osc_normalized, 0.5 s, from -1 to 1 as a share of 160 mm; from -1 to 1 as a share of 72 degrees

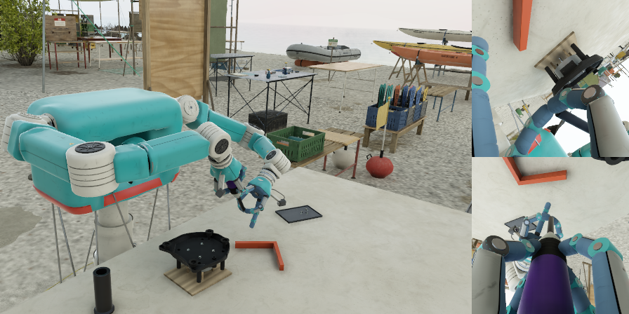R 410 114 234, -13 61 -78, -94 17 29, 28, tips 0 -22 120, 20 0 119, 0 19 119, -21 0 120. L 390 203 112, 0 -82 -57, 100 0 0, 0, tips 0 6 111, 82 0 119, 0 -6 111, -86 0 117. Base. Camera 1049 -732 675, -57 76 -32, 79 61 5

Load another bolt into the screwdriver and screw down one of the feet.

[0.055, -0.058, 0.128, 0.036, -0.131, 0.183, 0.80, 0.000, 0.000, 0.000, 0.000, 0.000, 0.000, 0.000, 0.000, 0.000, 0.000, 0.000, 0.000, -0.001, 0.002, 0.003, 0.000, 0.000, 0.000, 1.00, 0.000, 0.000, 0.000, 0.000, 0.000, 0.000, 0.000, 0.000, 0.007, 0.000, 0.000, 0.000, 0.000, 0.000, 0.000]
